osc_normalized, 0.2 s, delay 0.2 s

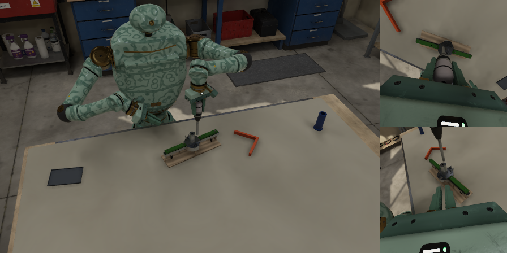R 433 -37 189, 22 80 -56, 96 -27 0, 9. L 496 138 268, 0 0 -100, 32 -95 0, 36. Base. Camera 1556 -194 1159, -72 20 -66, 27 96 0

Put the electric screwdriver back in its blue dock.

[0.000, 0.000, 0.000, 0.000, 0.000, 0.000, 0.83, 0.000, 0.000, 0.000, 0.000, 0.000, 0.000, 0.52, 0.000, 0.177, 0.002]
